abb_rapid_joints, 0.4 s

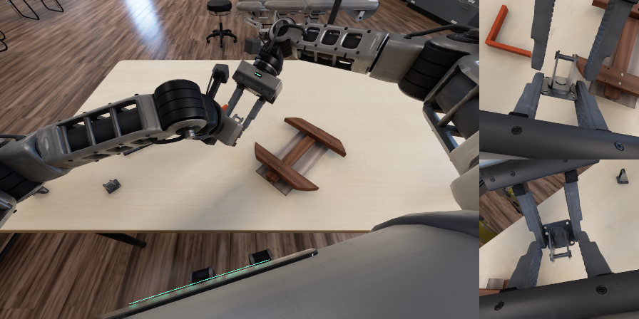R joints 82 40 -88 79 -44 83 -101, 436 -99 208, -43 65 -63, 76 64 14, 46. L joints 68 17 -78 116 -140 79 41, 421 -77 188, 49 -41 -77, -76 -64 -14, 39. Torso joints 400. Base. Head -15 55. Camera 110 -19 502, 55 -15 -82, -26 -97 0
T_ROB_R: MoveAbsJ [82.4,40.2,-88.4,78.8,-43.9,83.1,-100.6], vmax, fine, tool0;
T_ROB_R: g_MoveTo 46.4;
T_ROB_L: MoveAbsJ [67.6,17.0,-78.0,115.5,-139.5,79.3,40.7], vmax, fine, tool0;
T_ROB_L: g_MoveTo 38.9;
Set_torso [400.2];
Set_base [0.0,0.0,0.0];
Set_head [-14.9,55.0];

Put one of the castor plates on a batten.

T_ROB_R: MoveAbsJ [81.7,40.0,-88.5,79.8,-44.3,81.8,-100.2], vmax, fine, tool0;
T_ROB_R: g_MoveTo 6.4;
T_ROB_L: g_MoveTo 28.8;
Set_base [-0.1,0.0,0.0];
Set_head [-14.8,55.0];
